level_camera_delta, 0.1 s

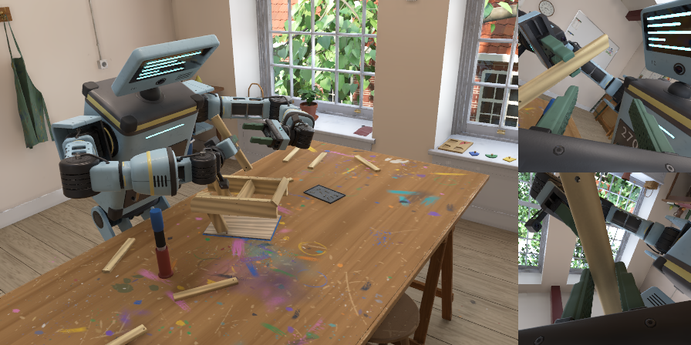R -116 473 1317, 28 1 96, -84 50 24, 27. L -56 484 1422, -85 -26 -45, -34 -36 87, 63. Base. Camera 868, -2 40 92, 100 6 0

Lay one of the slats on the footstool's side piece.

R502499501500501500473 L498503497510497514497
